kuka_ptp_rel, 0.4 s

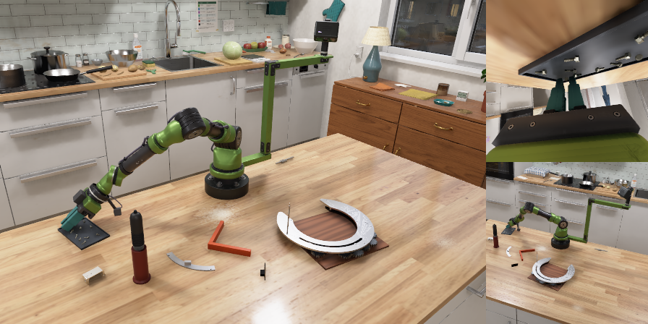R joints 55 60 -52 105 133 32 -109, -66 -573 21, -18 -73 -66, 97 -23 0, 11. Camera 1101 -796 747, -71 56 -42, 61 79 3

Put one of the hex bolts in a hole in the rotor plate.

PTP_REL {A1 -0.05, A2 0.11, A3 -0.04, A4 -0.03, A5 0.12, A6 -0.02, A7 0.04}
GRIP(0.4)
